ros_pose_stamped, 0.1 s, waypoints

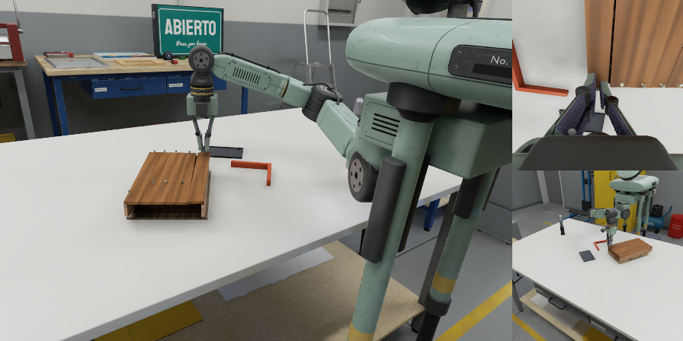R 737 153 98, 0 -2 -100, 49 87 -2, 6. Base. Camera -174 598 460, 75 -53 -40, -56 -83 5
pose: {position: {x: 0.7367, y: 0.1526, z: 0.0979}, orientation: {x: 0.253, y: 0.967, z: -0.011, w: 0.000}}
gripper: {position: 0.0057}
base: {forward: 0.0000, left: 0.0000, turn_left: 0.000}

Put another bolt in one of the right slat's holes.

pose: {position: {x: 0.7368, y: 0.1526, z: 0.0957}, orientation: {x: 0.253, y: 0.967, z: -0.010, w: 0.000}}
gripper: {position: 0.0069}
base: {forward: 0.0000, left: 0.0002, turn_left: 0.000}
